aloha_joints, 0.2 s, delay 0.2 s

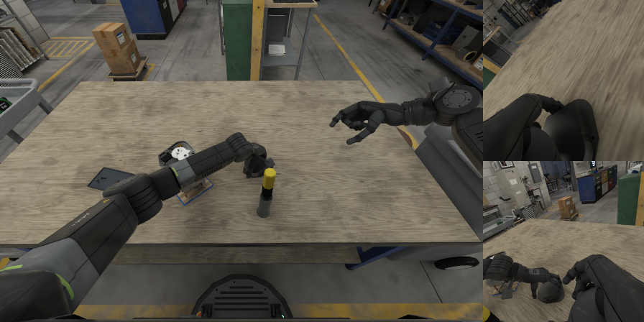R joints 45 61 -32 84 117 -68 3, 486 -285 1036, -26 72 -64, 94 34 0, 39, tips 15 10 124, 15 84 125, 6 44 74, -10 40 66, -21 39 60. L joints 55 6 -72 64 36 -51 27, 560 -60 783, 0 0 -100, -85 53 0, 96, tips 15 12 123, 24 -106 124, 6 -107 125, -10 -40 66, -22 -39 59. Torso joints 324. Base. Head 0 50. Camera 79 -3 1410, 63 0 -78, 0 -100 0
[0.962, 0.109, -1.249, 1.113, 0.625, -0.892, 0.474, 1.00, 0.015, 0.012, 0.123, 0.024, -0.106, 0.124, 0.006, -0.107, 0.125, -0.010, -0.040, 0.066, -0.022, -0.039, 0.059, 0.785, 1.062, -0.563, 1.474, 2.045, -1.190, 0.058, 0.41, 0.015, 0.010, 0.124, 0.015, 0.084, 0.125, 0.006, 0.044, 0.074, -0.010, 0.040, 0.066, -0.021, 0.039, 0.060, 0.324, 0.000, 0.000, 0.000, 0.000, 0.871]

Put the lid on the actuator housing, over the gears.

[0.960, 0.110, -1.249, 1.114, 0.622, -0.892, 0.475, 0.91, 0.015, 0.001, 0.125, 0.024, -0.098, 0.125, 0.006, -0.102, 0.125, -0.010, -0.040, 0.065, -0.021, -0.039, 0.059, 0.785, 1.063, -0.563, 1.475, 2.045, -1.189, 0.057, 0.41, 0.015, 0.010, 0.124, 0.015, 0.083, 0.125, 0.006, 0.044, 0.074, -0.010, 0.041, 0.066, -0.021, 0.039, 0.060, 0.324, 0.000, 0.000, 0.000, -0.001, 0.871]
